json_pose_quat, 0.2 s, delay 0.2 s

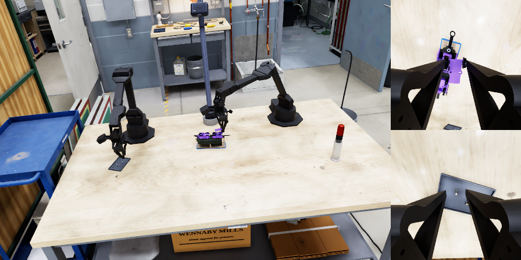R 336 -522 48, -1 0 -100, 100 -4 -1, 30. L 295 37 134, 0 0 -100, 100 8 0, 32. Camera 1719 -132 1003, -85 1 -52, 7 99 -9
{"right": {"position": [0.336, -0.522, 0.048], "rotation": [0.003, -0.720, -0.694, 0.006], "gripper": 0.030}, "left": {"position": [0.295, 0.037, 0.134], "rotation": [0.000, 0.680, 0.733, -0.003], "gripper": 0.032}}

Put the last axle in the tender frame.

{"right": {"rotation": [0.004, -0.720, -0.694, 0.007], "gripper": 0.031}, "left": {"position": [0.276, 0.027, 0.125], "rotation": [-0.004, 0.751, 0.661, 0.004], "gripper": 0.030}}
